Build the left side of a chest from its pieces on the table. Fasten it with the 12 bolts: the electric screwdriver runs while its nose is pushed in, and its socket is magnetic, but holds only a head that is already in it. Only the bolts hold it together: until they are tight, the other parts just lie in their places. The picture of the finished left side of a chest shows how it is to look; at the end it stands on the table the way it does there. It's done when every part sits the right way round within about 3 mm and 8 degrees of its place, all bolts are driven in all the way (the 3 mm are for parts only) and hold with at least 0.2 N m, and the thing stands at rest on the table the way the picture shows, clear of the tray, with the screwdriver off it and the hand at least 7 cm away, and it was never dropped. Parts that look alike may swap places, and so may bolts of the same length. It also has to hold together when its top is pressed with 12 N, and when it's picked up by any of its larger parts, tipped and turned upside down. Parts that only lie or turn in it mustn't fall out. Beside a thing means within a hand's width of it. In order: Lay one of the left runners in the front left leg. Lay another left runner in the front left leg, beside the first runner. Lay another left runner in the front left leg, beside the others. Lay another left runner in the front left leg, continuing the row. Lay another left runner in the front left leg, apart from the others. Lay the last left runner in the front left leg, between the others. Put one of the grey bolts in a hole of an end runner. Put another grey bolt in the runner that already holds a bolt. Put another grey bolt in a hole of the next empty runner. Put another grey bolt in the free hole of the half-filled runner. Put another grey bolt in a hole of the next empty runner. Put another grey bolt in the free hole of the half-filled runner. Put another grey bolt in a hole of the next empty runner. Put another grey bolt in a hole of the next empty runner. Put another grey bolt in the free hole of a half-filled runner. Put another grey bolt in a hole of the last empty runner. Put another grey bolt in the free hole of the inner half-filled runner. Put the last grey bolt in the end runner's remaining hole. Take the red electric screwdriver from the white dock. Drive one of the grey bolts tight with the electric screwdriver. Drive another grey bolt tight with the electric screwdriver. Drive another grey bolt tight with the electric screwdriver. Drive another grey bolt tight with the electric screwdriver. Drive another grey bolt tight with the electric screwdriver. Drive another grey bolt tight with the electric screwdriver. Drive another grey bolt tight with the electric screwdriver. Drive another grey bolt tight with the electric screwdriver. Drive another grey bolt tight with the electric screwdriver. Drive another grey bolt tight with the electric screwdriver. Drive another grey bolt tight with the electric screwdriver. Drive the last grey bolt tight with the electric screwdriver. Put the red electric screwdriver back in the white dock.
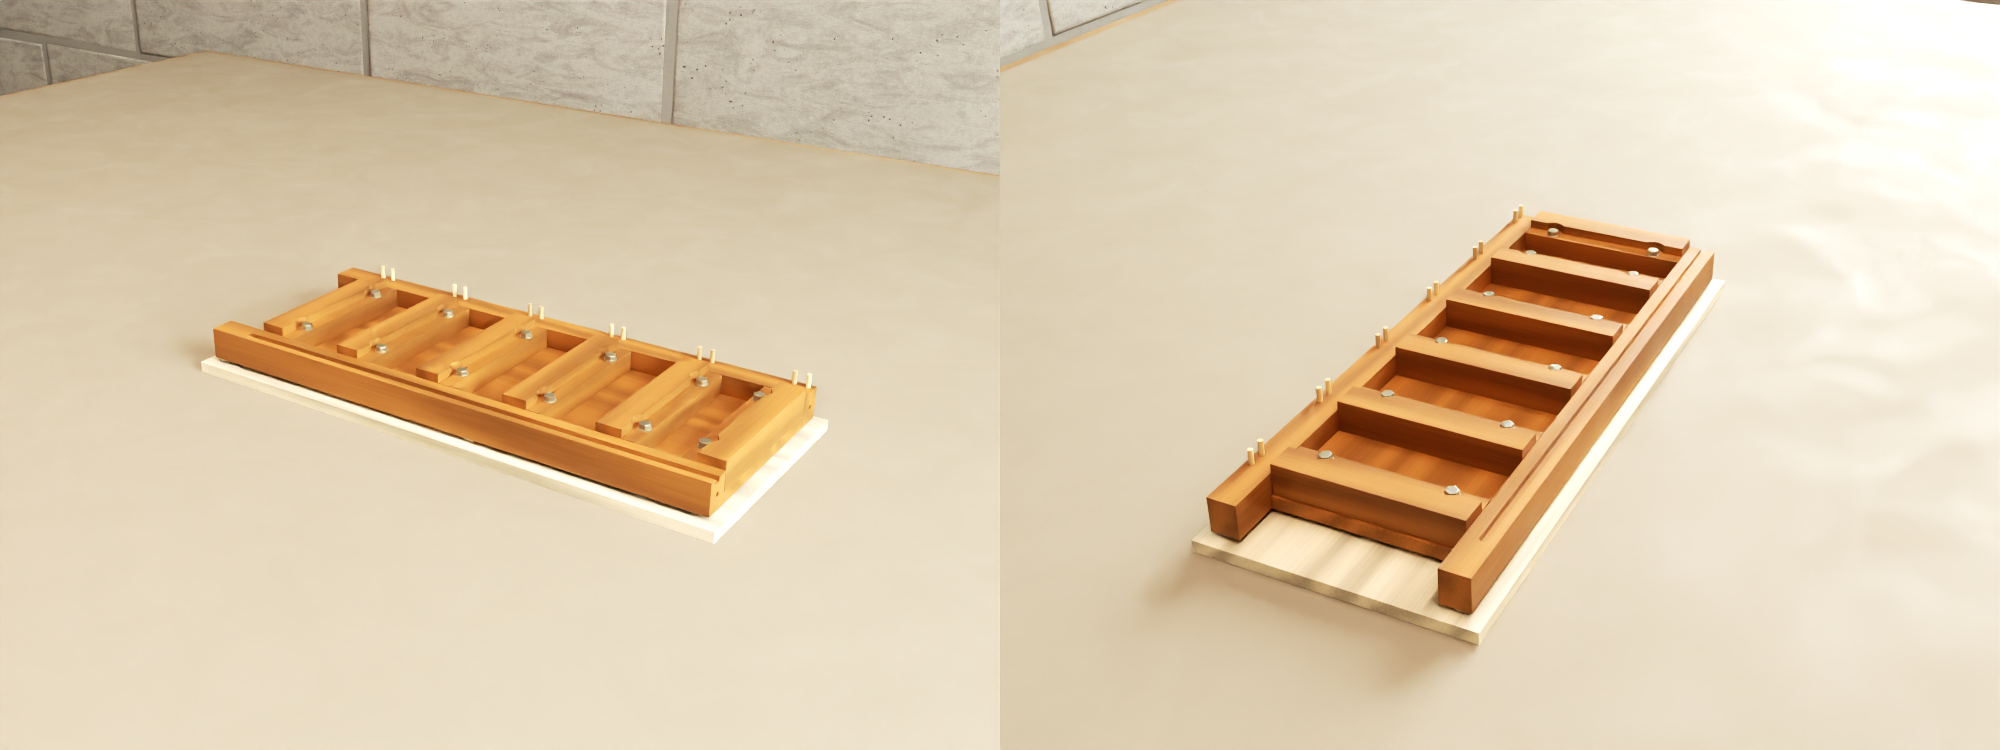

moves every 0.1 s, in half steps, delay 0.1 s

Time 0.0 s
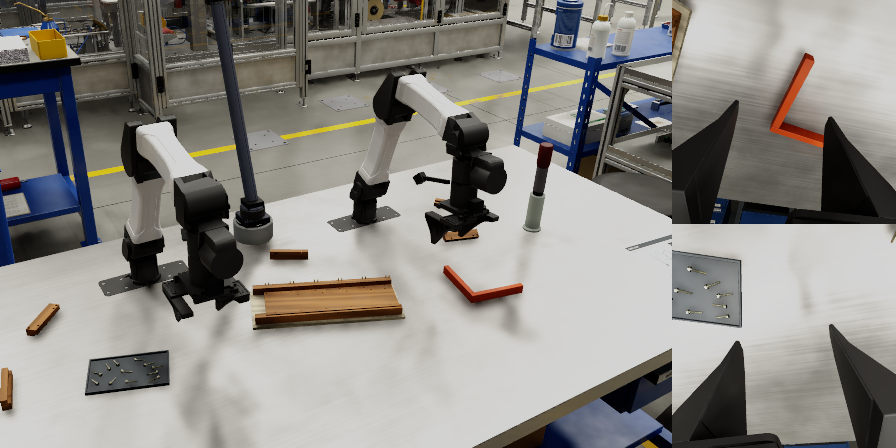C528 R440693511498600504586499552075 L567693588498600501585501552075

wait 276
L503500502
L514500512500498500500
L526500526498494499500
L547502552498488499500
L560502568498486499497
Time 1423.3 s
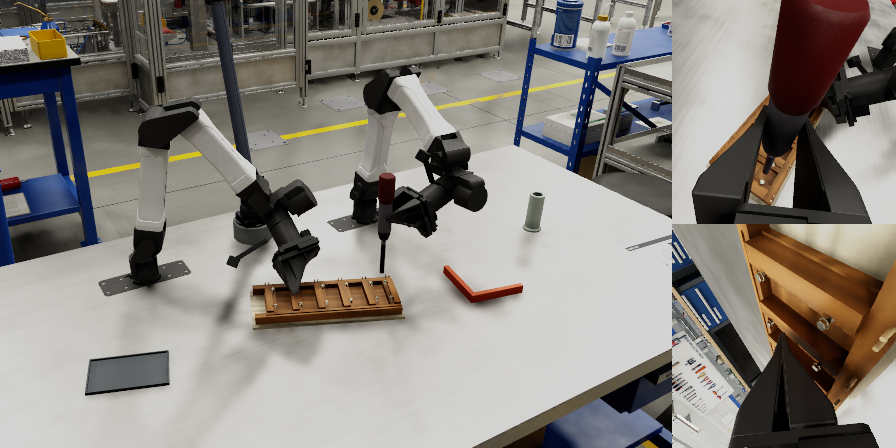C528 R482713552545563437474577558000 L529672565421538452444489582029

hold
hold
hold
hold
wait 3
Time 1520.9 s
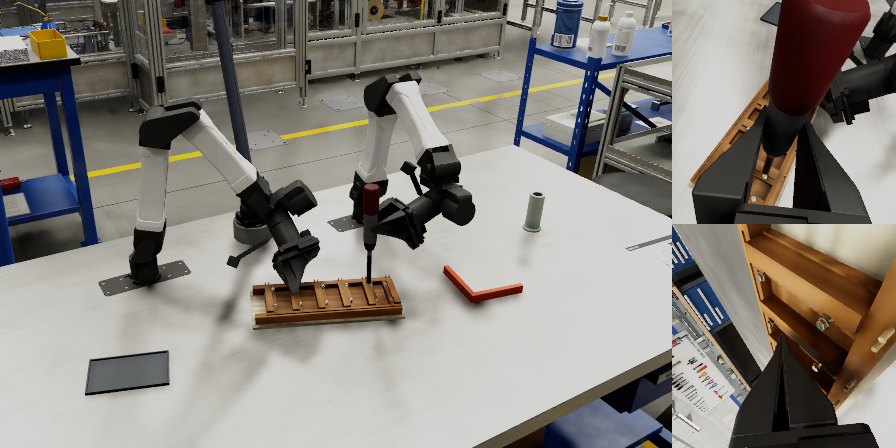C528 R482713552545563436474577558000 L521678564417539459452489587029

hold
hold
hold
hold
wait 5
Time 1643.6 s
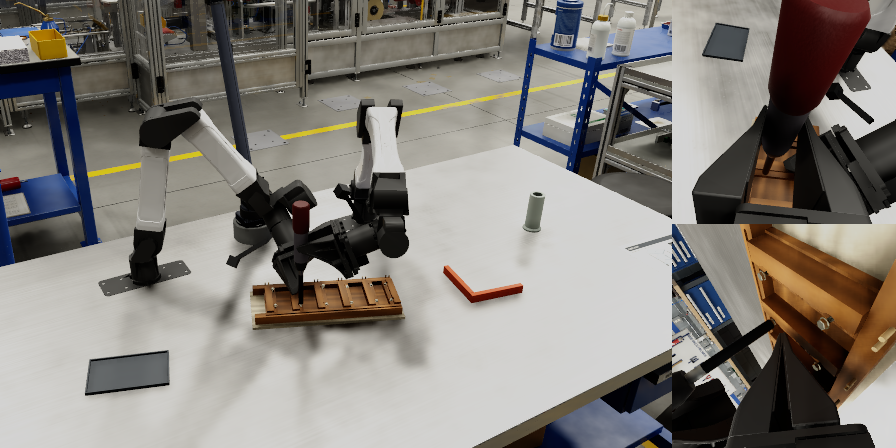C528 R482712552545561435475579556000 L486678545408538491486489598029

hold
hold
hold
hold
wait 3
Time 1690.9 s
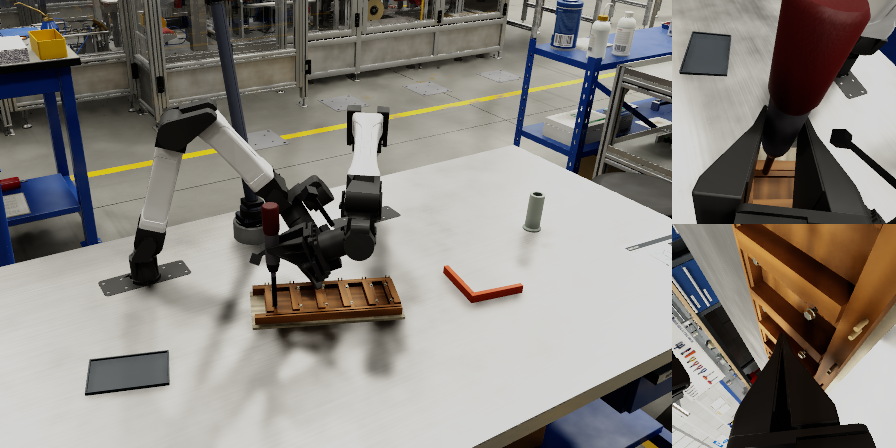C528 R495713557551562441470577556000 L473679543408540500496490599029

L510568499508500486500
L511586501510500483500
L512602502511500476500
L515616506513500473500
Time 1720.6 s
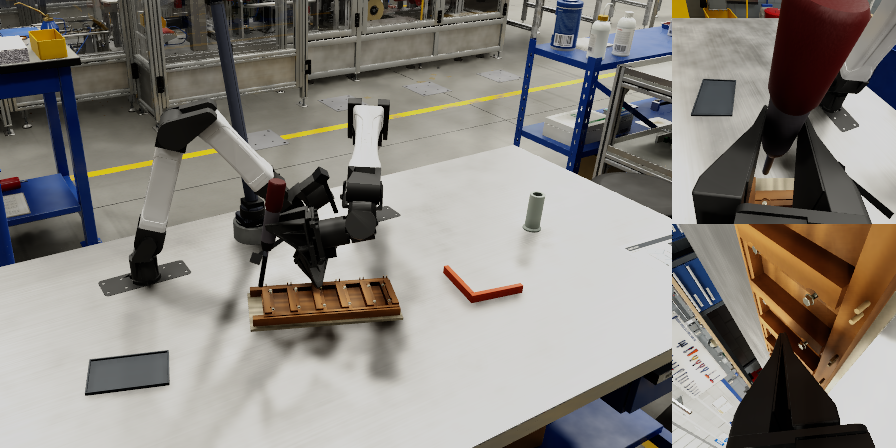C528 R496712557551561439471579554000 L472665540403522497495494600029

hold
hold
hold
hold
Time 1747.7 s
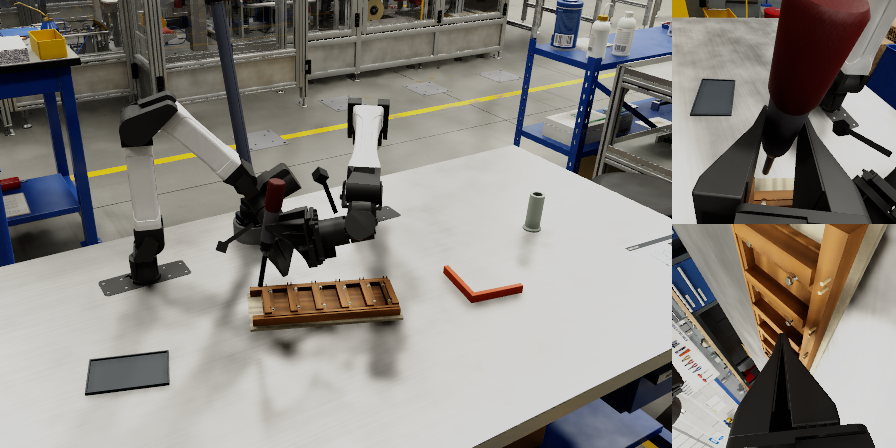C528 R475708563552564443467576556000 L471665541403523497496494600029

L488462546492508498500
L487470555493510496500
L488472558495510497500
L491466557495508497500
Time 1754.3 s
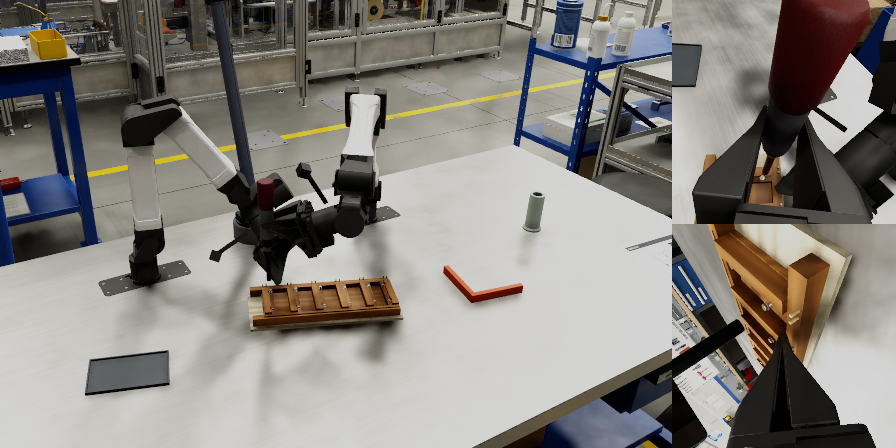C528 R473714563552563442467577555000 L469672557408538506502489599029

R466560511514496520500
R464564512516496520500
R463566513517496523500
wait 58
L496464500
L498468499
L499474497492502514500
L497480498495502513500
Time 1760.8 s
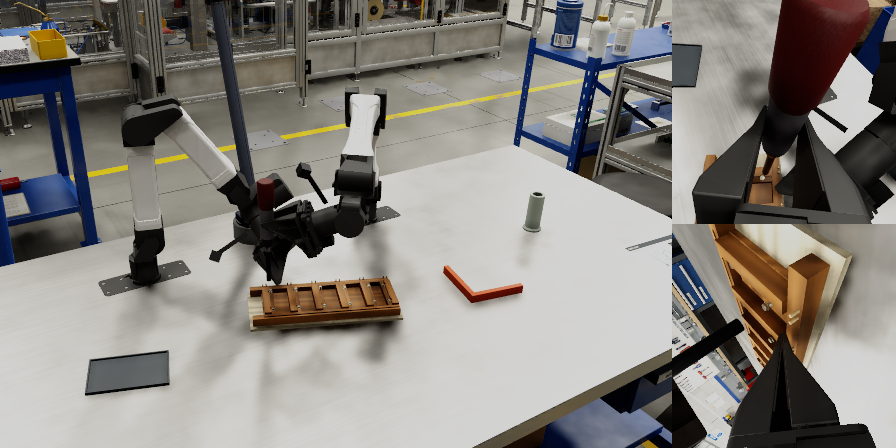C528 R473714563552563442467577554000 L469672557408538505502490599029

L497486496
L499486497
L499484497
L500484496
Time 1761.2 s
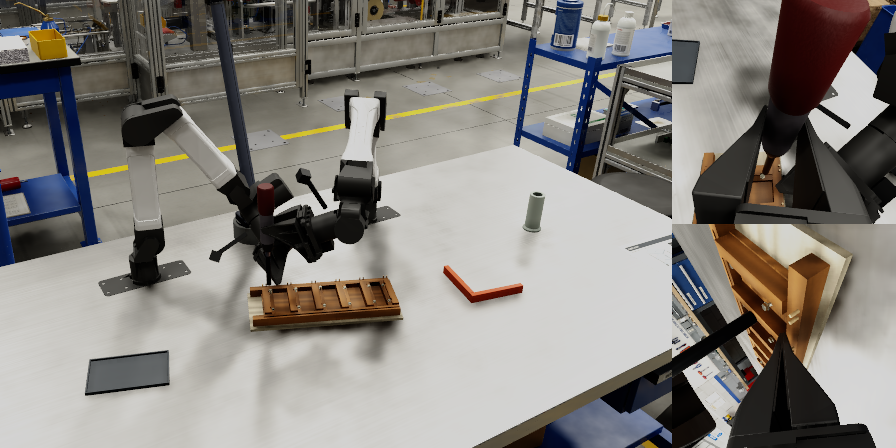C528 R473714563552563442467577554000 L469676557408538506502488599029

L501484494493500512500
L501482494
L502480497494500510500
L503480495
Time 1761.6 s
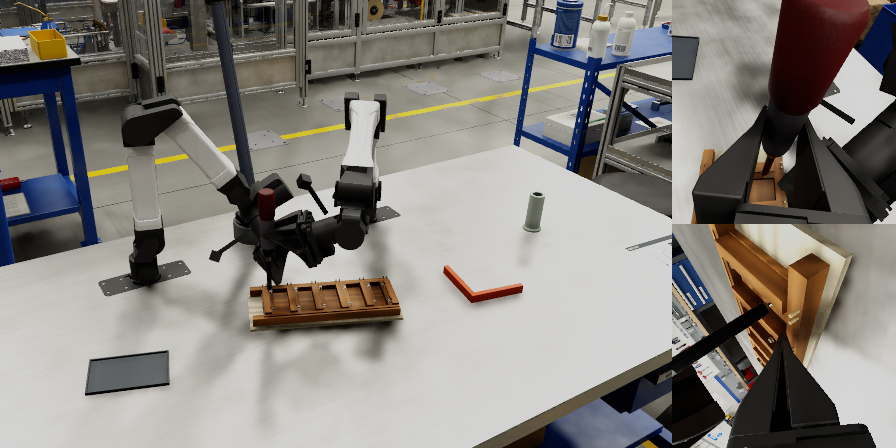C528 R473714563552563442467577554000 L470678557408538506502489599029

L506480494
L506480494
L506480494
L505476496
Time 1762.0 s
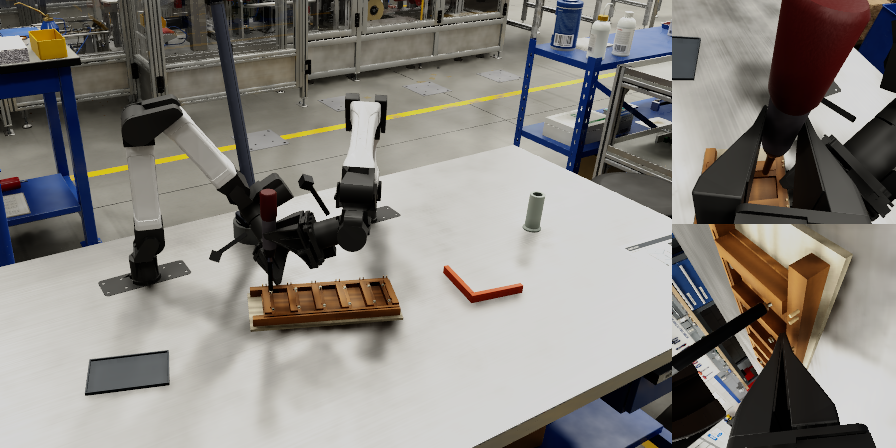C528 R473714563552563442467577554000 L471678556408538506502489599029

L506474497
hold
L506474497
L503474499494498506500
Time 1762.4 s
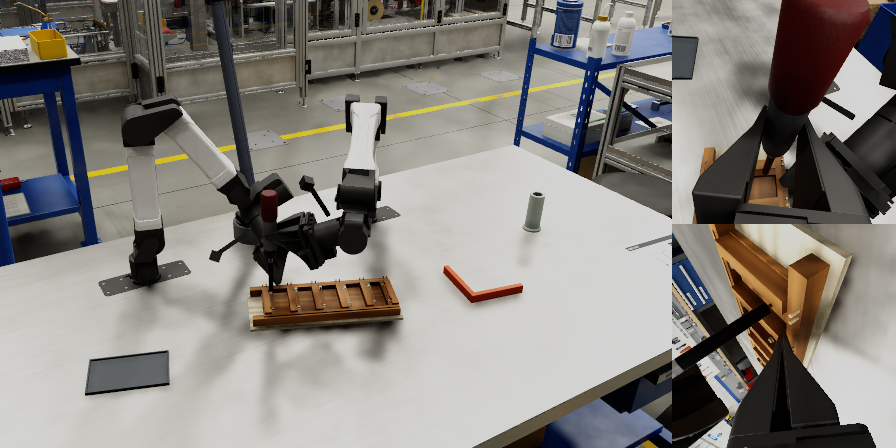C528 R473714563552563442467577554000 L471678557408537507503490599029

L499474502
L496474503
L497474501
L495474502
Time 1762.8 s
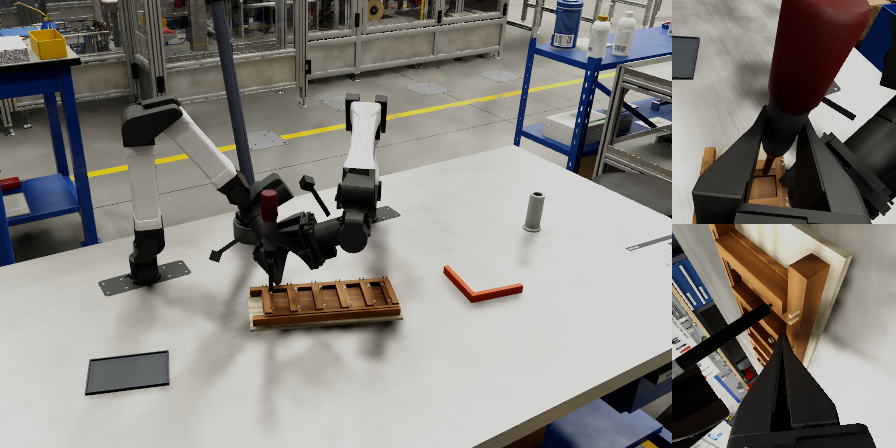C528 R473714563552563442467577554000 L470678557407537506502490599029

L492474502
L490474501
L490474501495502504500
L487476502
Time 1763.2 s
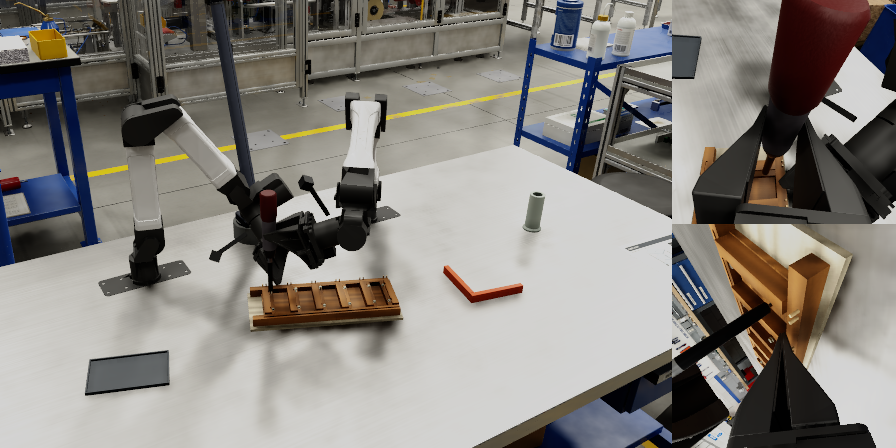C528 R473714563552563442467577554000 L470678557408538506502489599029

L485478503
L484480505494502506500
L482484504494502506500
L482486504
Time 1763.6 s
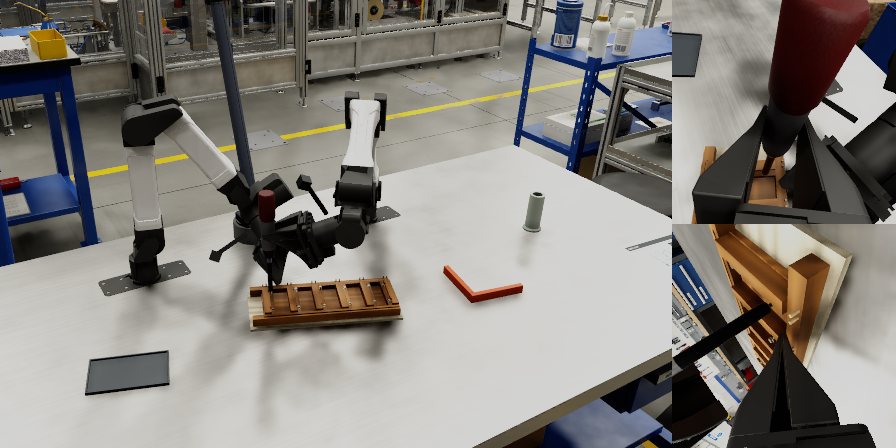C528 R473714563552563442467577554000 L469678557408540505500489599029

L484486505494504506500
hold
hold
L483484506
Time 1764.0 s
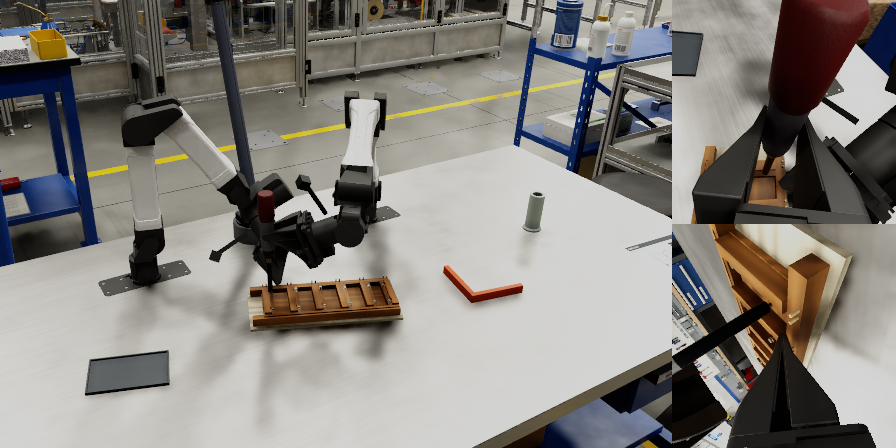C528 R473714563552563442467577554000 L469678557408540504500489599029

hold
hold
hold
hold
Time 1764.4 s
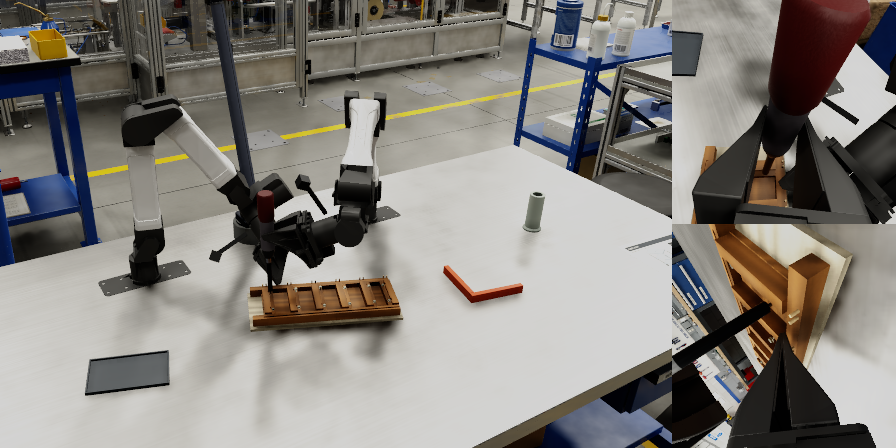C528 R473714563552563442467577554000 L469678557409540505500489599029

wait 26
L485484506
L490488501494504506500
L499494497497502505500
L503502495498504503500
L504514497499504502500
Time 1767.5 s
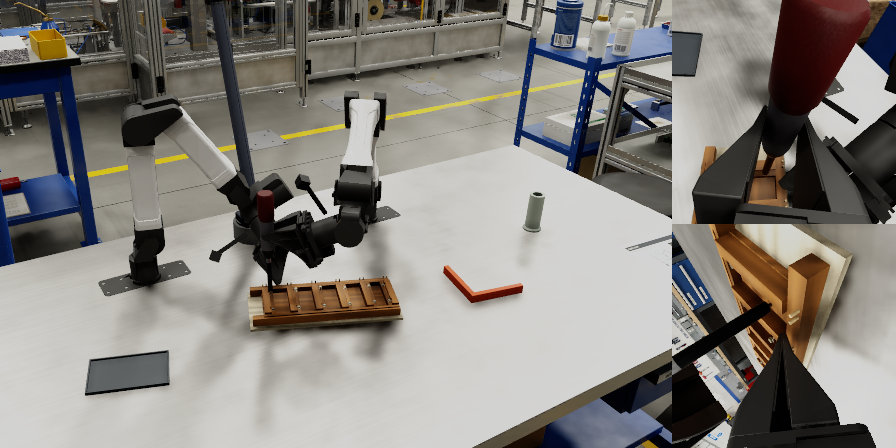C528 R473714563552563442467577554000 L469679556409540505500489599029

L505528498499502497500
L507546499502502492500
L509564500505502487500
L510580503506500481500
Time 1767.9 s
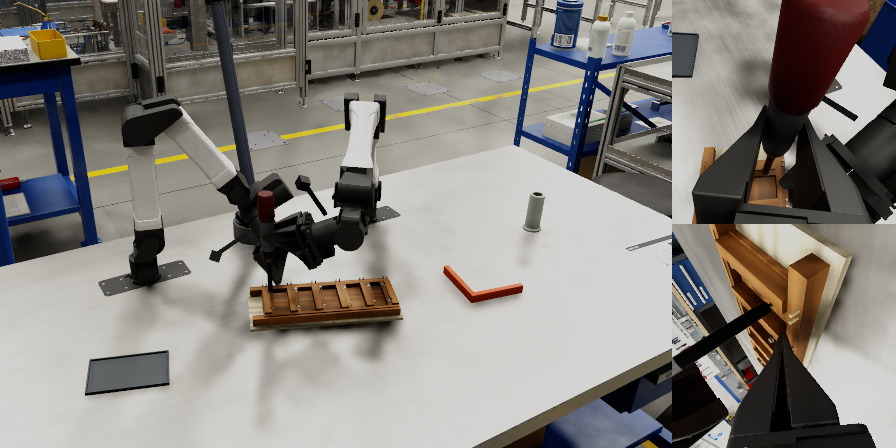C528 R473714563552563442467577554000 L470679556409540506502490599029

L511594504509500475500
L515608506510502471500
L516618509511502467500
L516626509512502466500
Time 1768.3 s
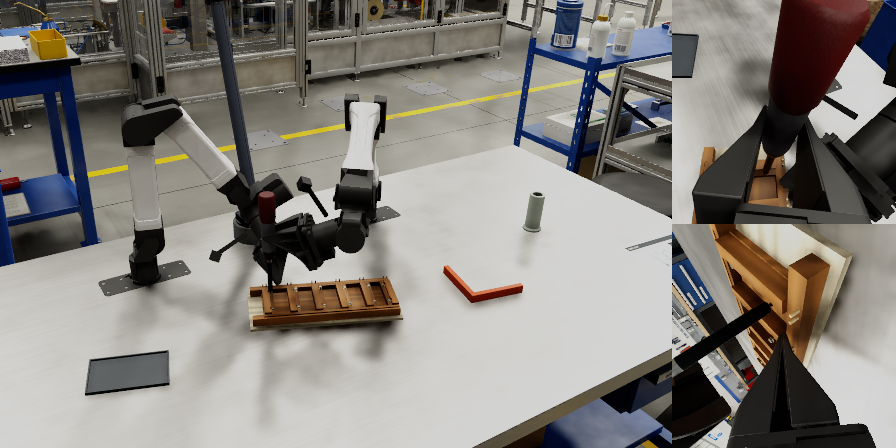C528 R473714563552563442467577554000 L470680556409540505502490600029

L516628509513502464500
hold
L517628507
hold
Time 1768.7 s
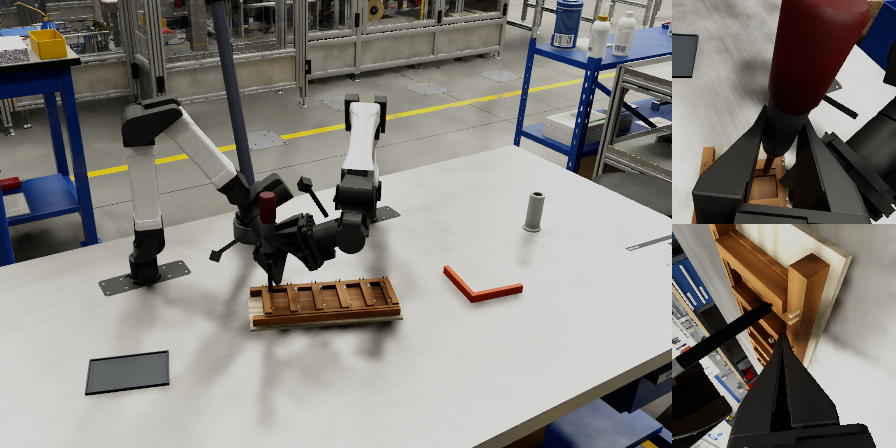C528 R473714563552563442467577554000 L470680556409540505501490600029

hold
hold
hold
hold
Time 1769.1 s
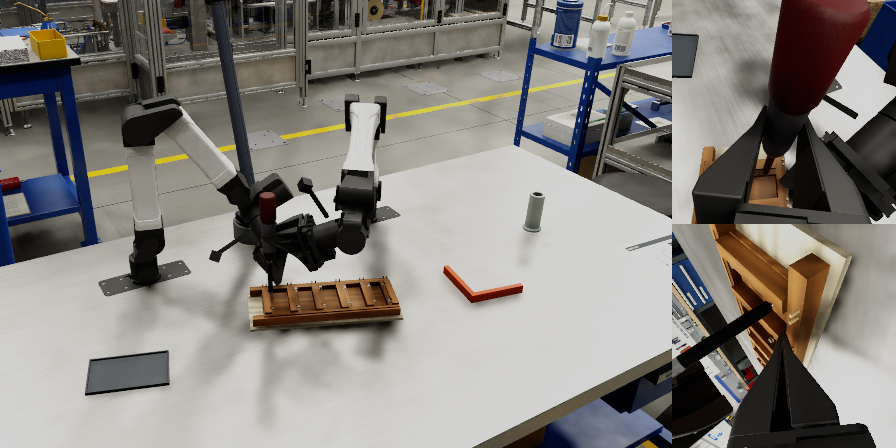C528 R473714563552563442467577554000 L470680556408540505501490600029

hold
hold
hold
hold
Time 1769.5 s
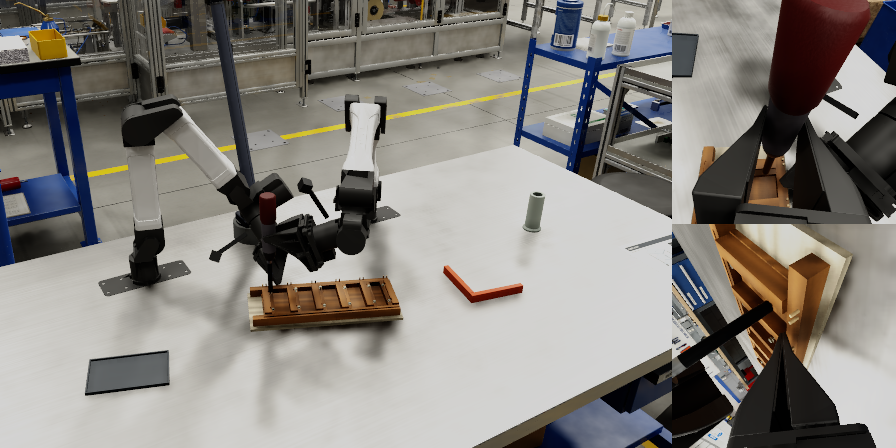C528 R473714563552563442467577554000 L470681556408540505501490600029

hold
hold
hold
hold
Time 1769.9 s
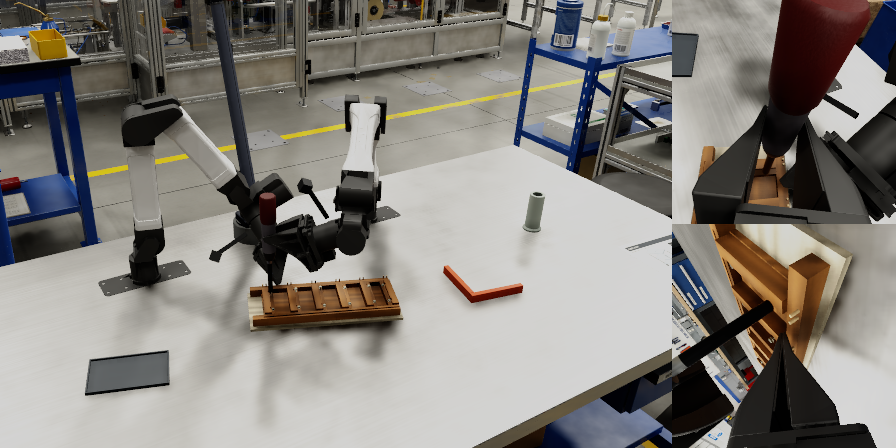C528 R473714563552563442467577554000 L470681556408540505501490599029

hold
hold
hold
hold
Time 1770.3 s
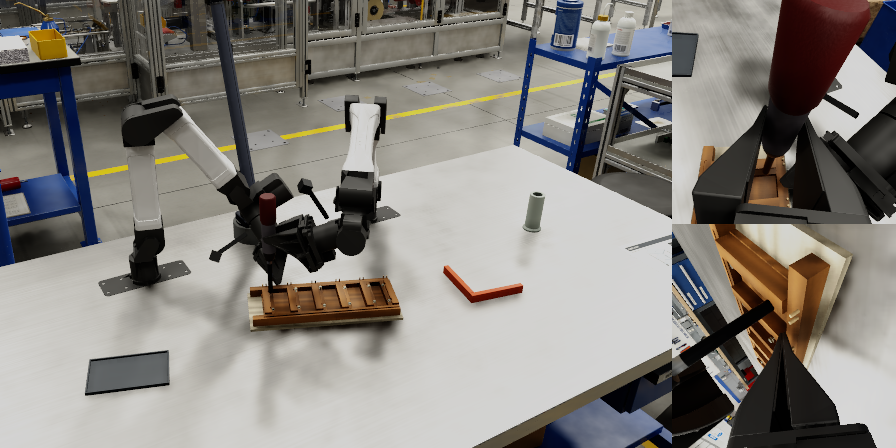C528 R473714563552563442467577554000 L470681556408540505501490599029

hold
hold
hold
hold
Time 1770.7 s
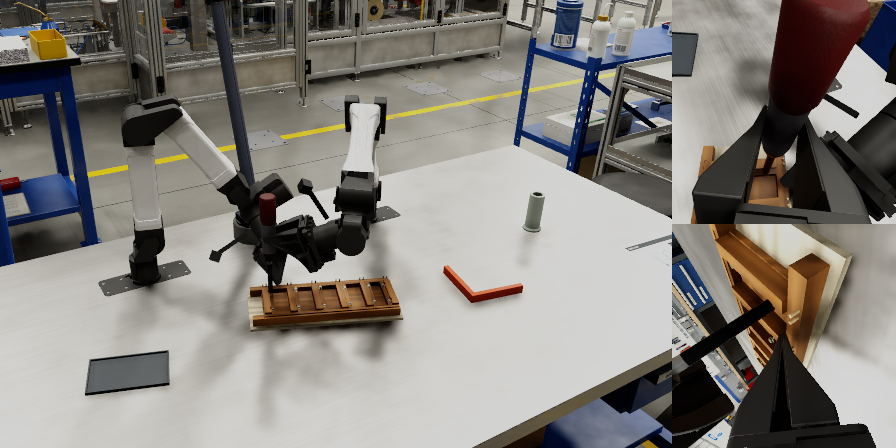C528 R473714563552563442467577554000 L470681556408540505501490599029

hold
hold
hold
hold
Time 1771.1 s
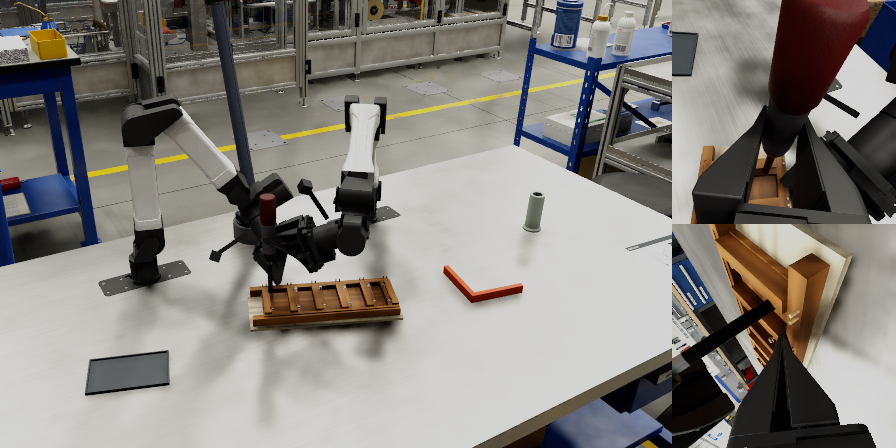C528 R473714563552563442467577554000 L470681556408540505501490599029

hold
hold
hold
hold
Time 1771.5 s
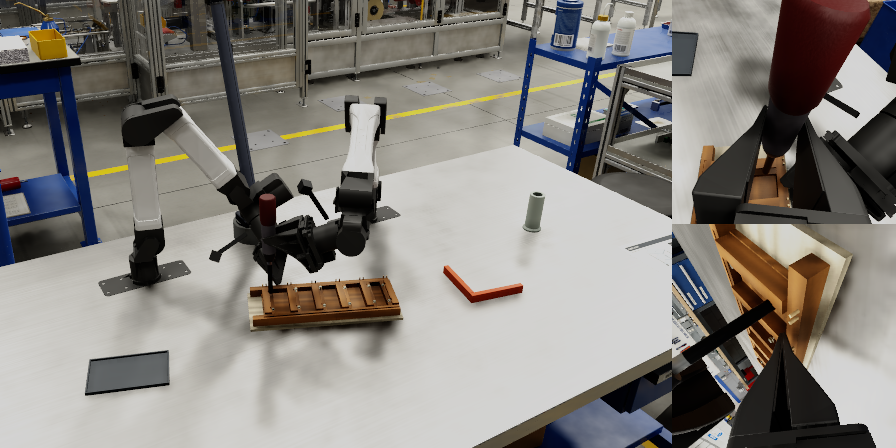C528 R473714563552563442467577554000 L470681556408540505501490599029

hold
hold
hold
hold
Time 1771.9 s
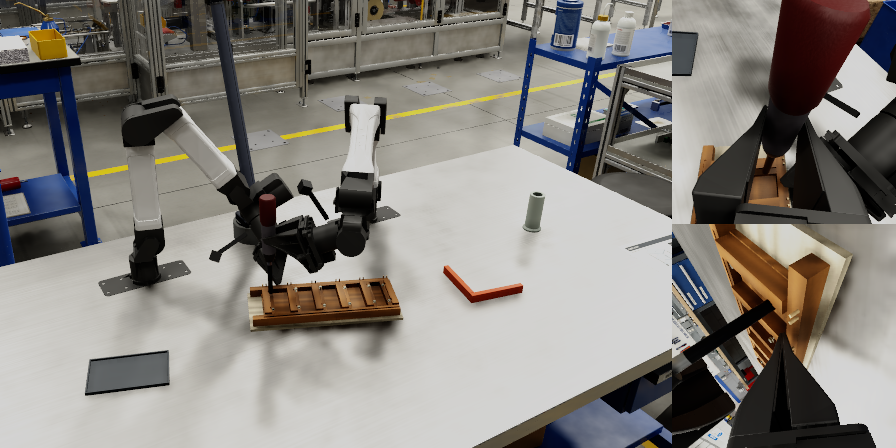C528 R473714563552563442467577554000 L470681556408540505501490599029

hold
hold
hold
hold
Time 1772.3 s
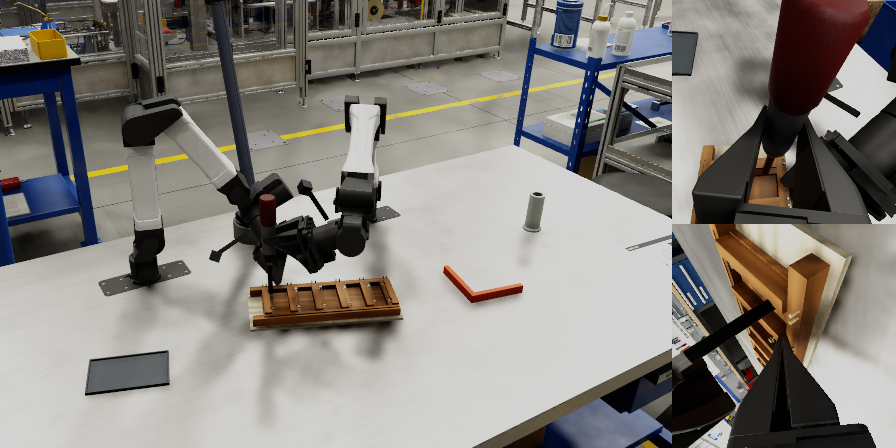C528 R473714563552563442467577554000 L470681556408540505501490599029

hold
hold
hold
hold
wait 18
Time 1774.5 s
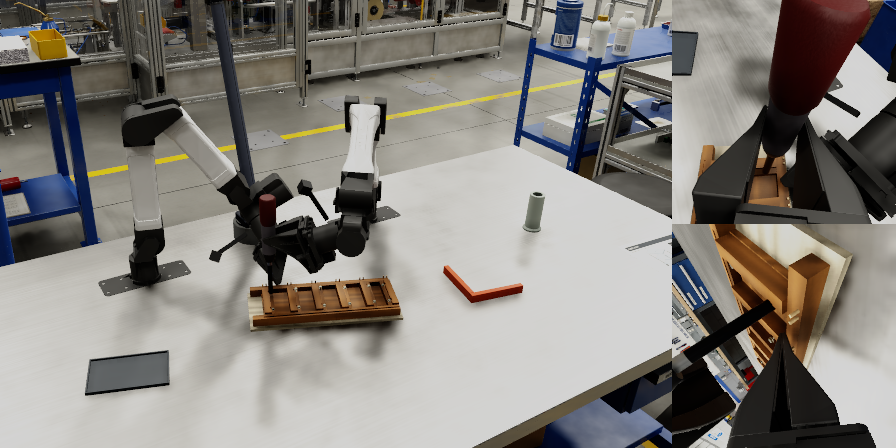C528 R473714563552563442467577554000 L470681556408540505501490599029

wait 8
L516614509
L514610508509502464500
L509596508507502467500
L509578505506502473500
L507560504505500480500
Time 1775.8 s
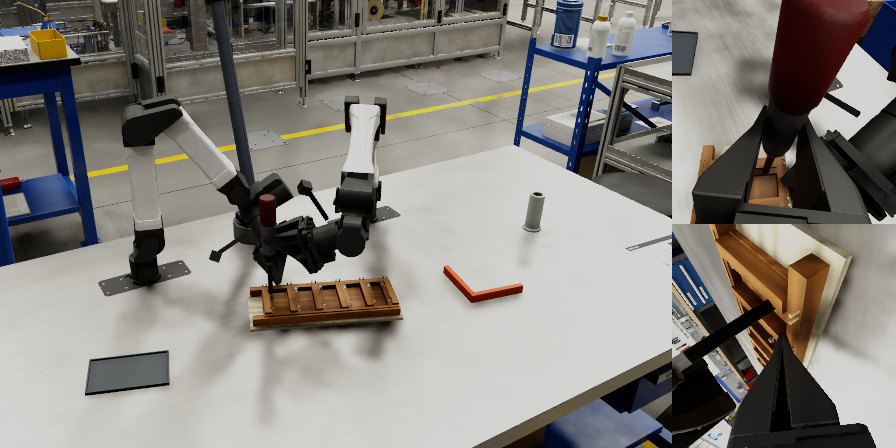C528 R473714563552563442467577554000 L470681556408540506502490599029

L506540501503500486500
L502524501500500491500
L495508502497502496500
L496492500496502503500
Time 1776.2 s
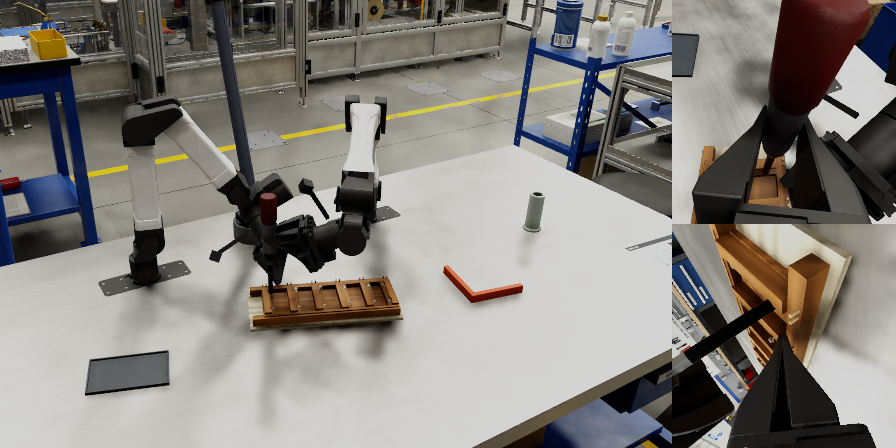C528 R473714563552563442467577554000 L470680557408538506502490599029

L497476498496500507500
L496460500495500513500
L495444502492500518500
L492430502490502522500
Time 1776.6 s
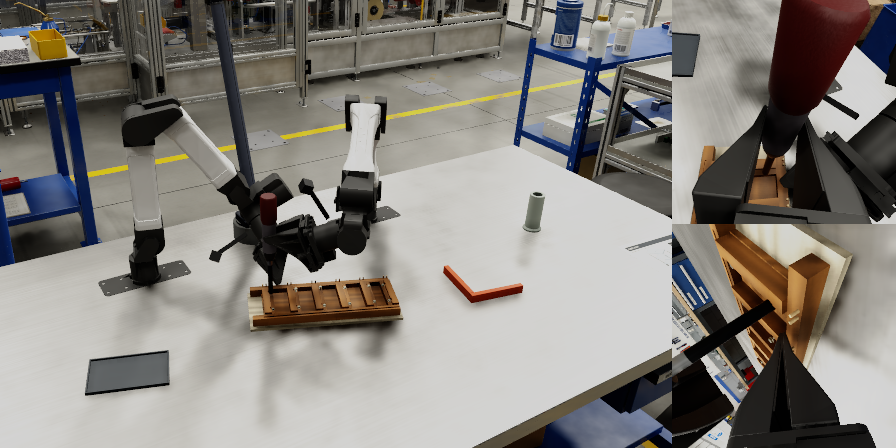C528 R473714563552563442467577554000 L470679557407537506502489599029

L492418502488502525500
L495404502488502530500
L493392501486502533500
L492384502485500535500
L495392502485500531500
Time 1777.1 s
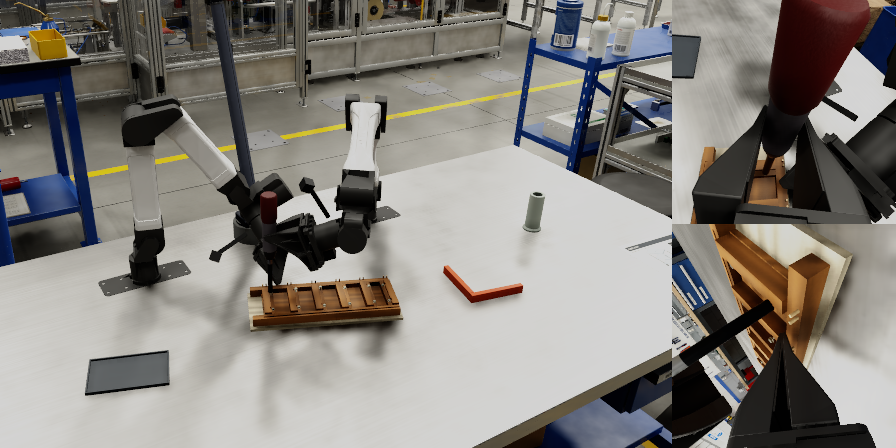C528 R473714563552563442467577554000 L470675557406533506503490599029

L496416503488502521500
L496436503492502514500
L498442503492502509500
L499448502493502505500
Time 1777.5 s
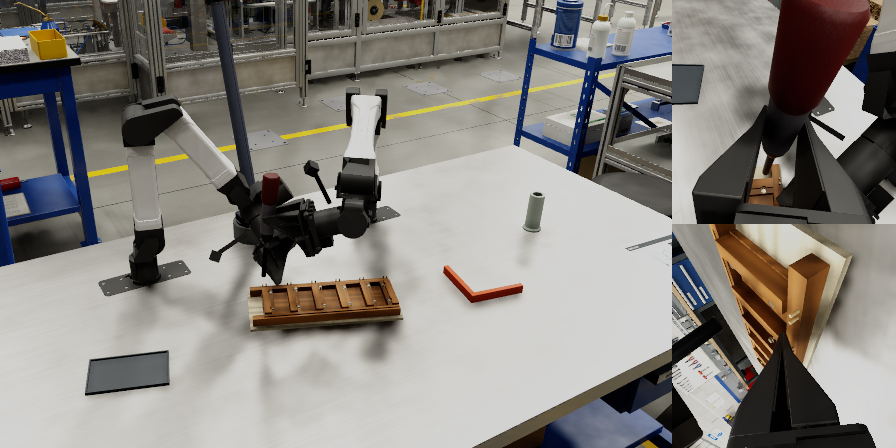C528 R473714563552563442467577554000 L469668557404529505503492600029

L501454503494500503500
L505464503495500502500
L519468506496498503500
L535464508494496506500
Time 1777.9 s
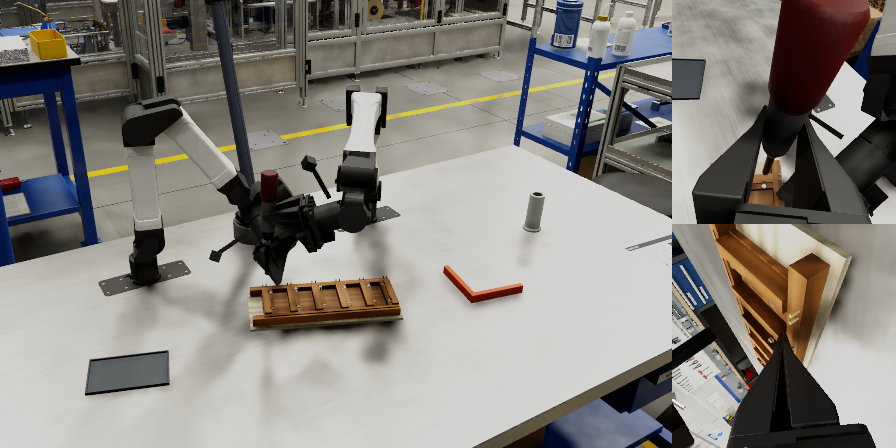C528 R473714563552563442467577554000 L470668557406535505502491600029

L547466510494494510500
L548468513496494511500
L537468512495494513500
L519468506
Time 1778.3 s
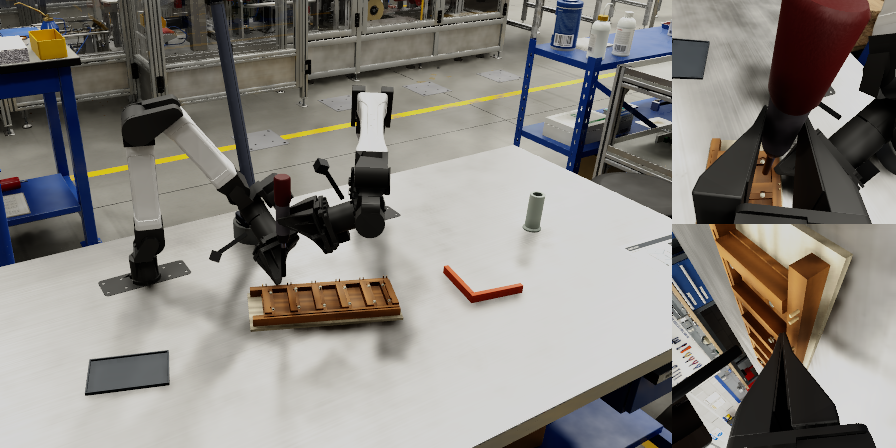C528 R473714563552563442467577554000 L480670559407537502498488599029

L507468504490498513500
L502468501
L501466498
hold
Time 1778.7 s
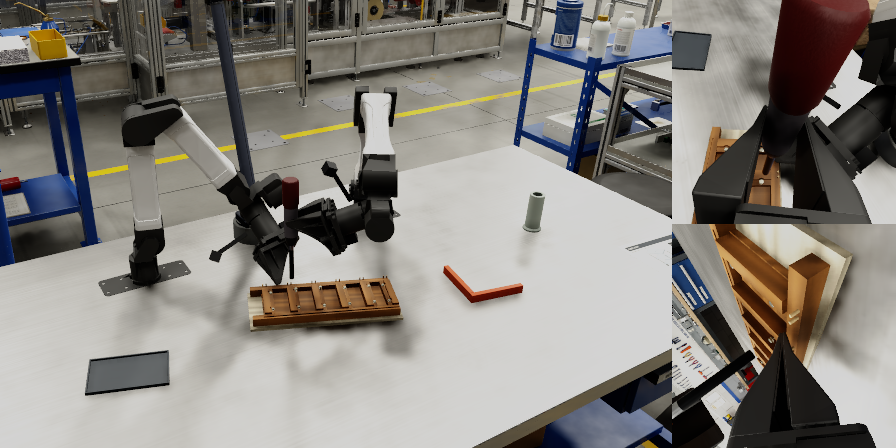C528 R473714563552563442467577554000 L481671559407537502497489599029

hold
hold
hold
hold
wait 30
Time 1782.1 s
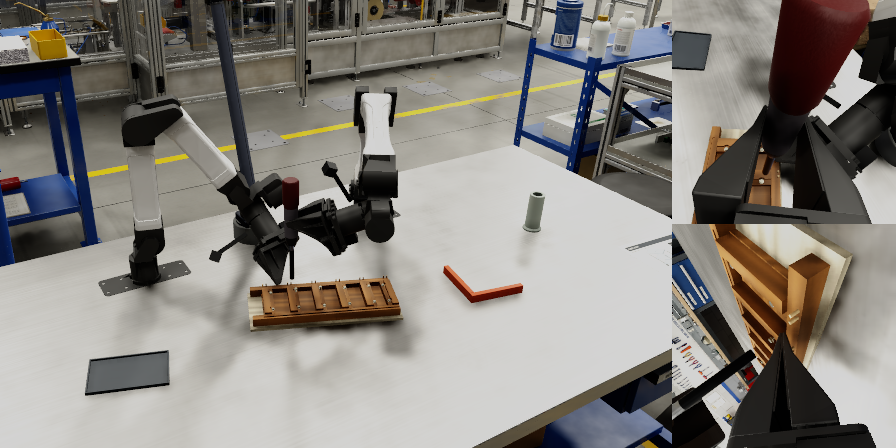C528 R473714563552563442467577554000 L481671559407537501497489599029

hold
hold
hold
hold
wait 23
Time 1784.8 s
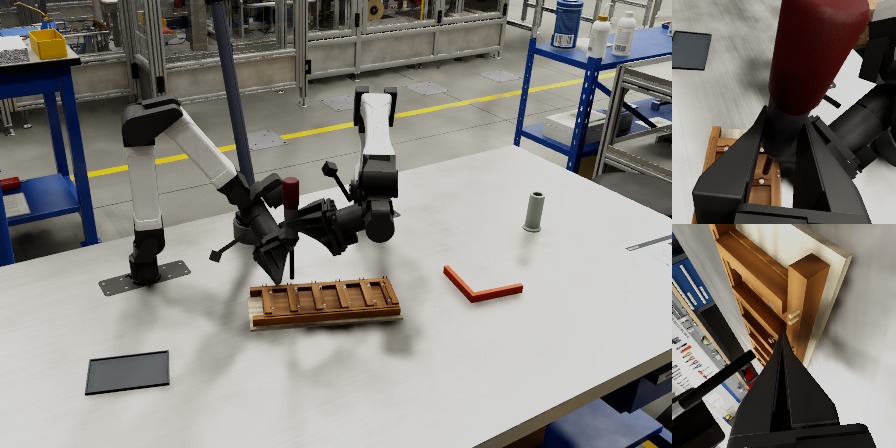C528 R473714563552563442467577554000 L481671559407537501497489599029

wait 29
L499466497
L500472496493498512500
L503480495494498510500
L501486494
L503490495
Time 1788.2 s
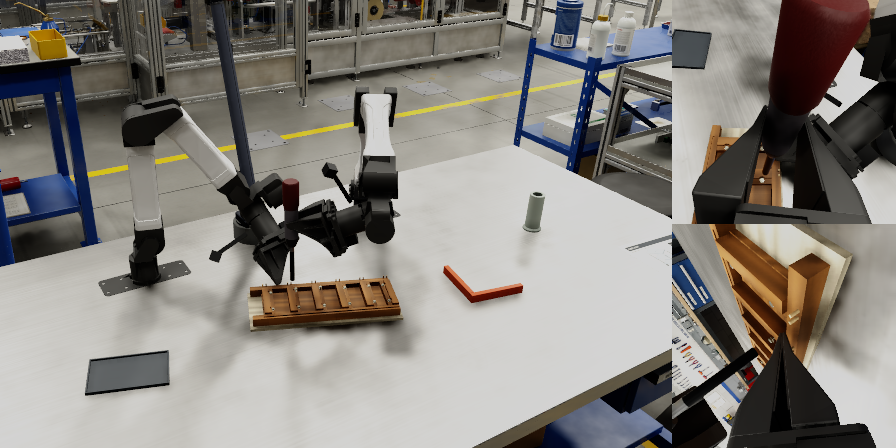C528 R473714563552563442467577554000 L482673559407538502497489599029

L506490494496498511500
L505488491
L502488492495498509500
L501486494
